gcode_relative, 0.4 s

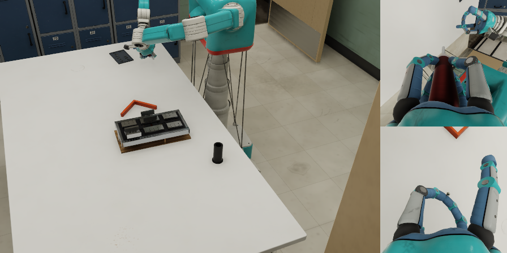R 418 -74 129, 21 66 -72, 79 -55 -28, 0, tips 0 -3 110, 84 0 118, 0 6 111, -84 0 118. L 420 146 242, -29 -65 -70, 58 -70 41, 26, tips 0 21 122, 21 0 122, 0 -19 122, -19 0 122. Base. Camera 754 2011 1233, -22 -76 -61, -96 28 1

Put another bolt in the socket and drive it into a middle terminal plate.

T1 G91 G1 X-16.4 Y50.4 Z3.4 A5.4 B-10.3 C6.1 S0.0
T2 G91 G1 X-2.9 Y-11.6 Z-5.2 A-0.8 B0.3 C0.4 S11.4
